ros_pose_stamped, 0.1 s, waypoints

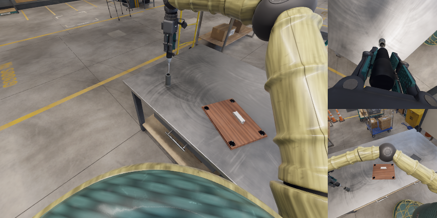R 911 130 289, -1 2 -100, -97 26 1, 34. Camera 126 14 663, 63 12 -77, 19 -98 0
pose: {position: {x: 0.9107, y: 0.1304, z: 0.2891}, orientation: {x: -0.609, y: 0.793, z: 0.009, w: 0.002}}
gripper: {position: 0.0342}

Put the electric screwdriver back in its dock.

pose: {position: {x: 0.9105, y: 0.1319, z: 0.2830}, orientation: {x: -0.608, y: 0.794, z: 0.009, w: 0.003}}
gripper: {position: 0.0246}
